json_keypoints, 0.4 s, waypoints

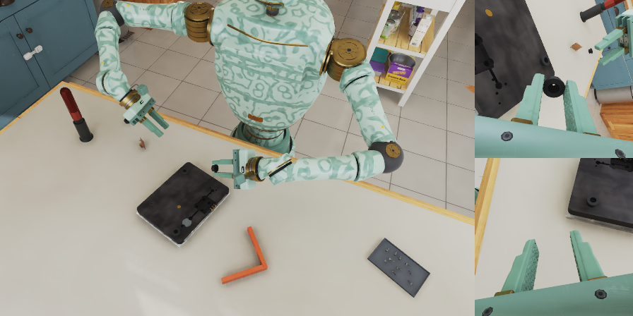R 399 -248 876, 1 75 -66, 97 16 19, 38. L 483 -6 893, 0 -88 -47, -67 -35 65, 24. Base. Camera 1014 247 1671, -59 -21 -78, -39 92 4
{"right": {"points": [398.3, -338.1, 954.8, 370.9, -252.3, 870.5, 427.0, -243.3, 881.2]}, "left": {"points": [482.9, 100.2, 949.5, 467.8, -13.3, 907.6, 497.5, 1.9, 878.8]}, "base": [0.0, 0.0, 0.000]}

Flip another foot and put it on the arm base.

{"right": {"points": [368.0, -394.9, 967.5, 341.1, -356.0, 853.6, 394.6, -336.0, 862.4]}, "left": {"points": [484.6, 77.2, 963.5, 464.2, -9.8, 880.9, 503.3, 0.0, 871.2]}}
